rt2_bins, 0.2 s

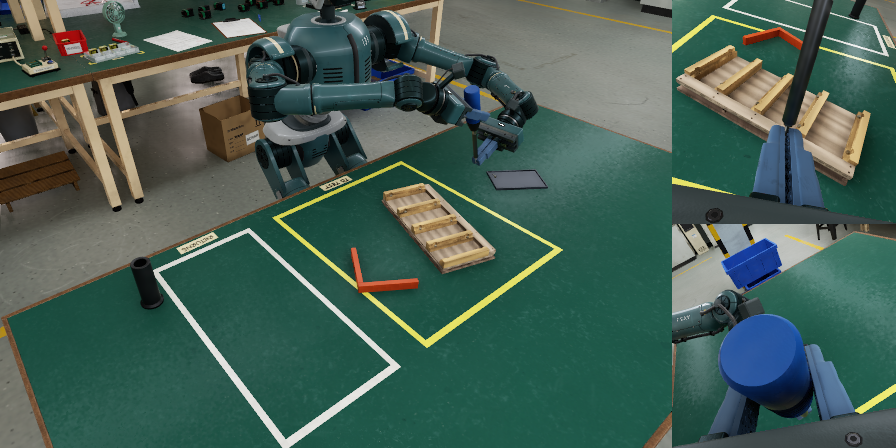R 568 24 1041, 25 90 -37, 94 -32 -14, 35. L 558 72 892, 8 -91 -42, -100 -9 0, 2. Base. Camera 1223 -915 1535, -63 49 -60, 62 78 -1

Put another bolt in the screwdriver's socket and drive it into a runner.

0 128 129 127 128 128 128 252 128 128 128 128 128 128 255 128 128 128
